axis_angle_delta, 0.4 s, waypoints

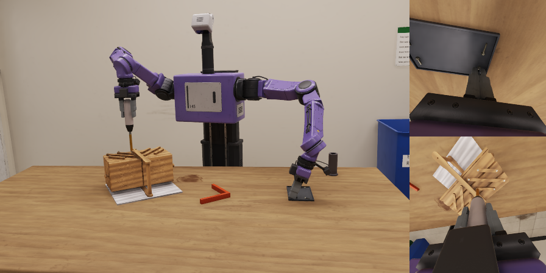R 527 -177 1083, 0 0 -100, 26 -97 0, 35. L 471 515 779, 7 -33 -94, 98 21 0, 4. Base. Camera 1859 765 1324, -89 -39 -21, -40 92 -4

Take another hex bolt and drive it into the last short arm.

right position: 0.0 0.1 0.1; gripper: 0.1
left position: -0.1 0.7 -0.1; rotation: 0.96 0.28 -0.02 2.4; gripper: 0.7
base: 0.0 0.0 0.0
